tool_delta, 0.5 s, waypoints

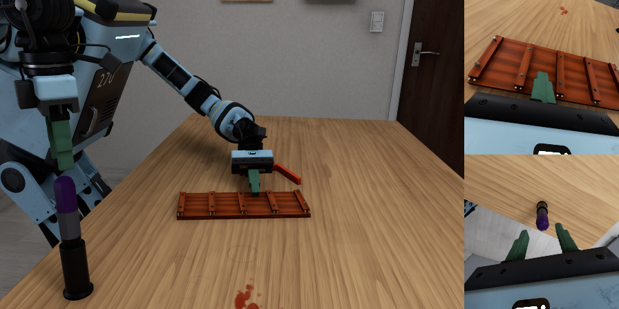R -251 191 550, 1 100 0, 53 -1 -85, 52. L 64 408 913, 6 50 -86, -100 1 -7, 0. Base. Camera 431, 0 32 95, 100 -1 0

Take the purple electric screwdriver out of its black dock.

R497502511500500501500 L485501506499496499501
